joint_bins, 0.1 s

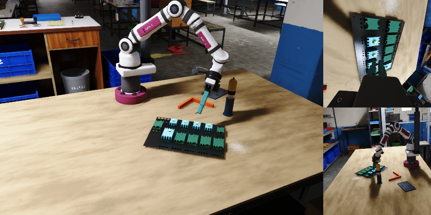R joints -42 47 92 -61 70 3, 399 177 89, 28 -51 -81, 66 -51 56, 6. Camera 1222 -380 621, -80 37 -47, 41 91 2

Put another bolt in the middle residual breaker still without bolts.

129 130 124 126 134 150 0
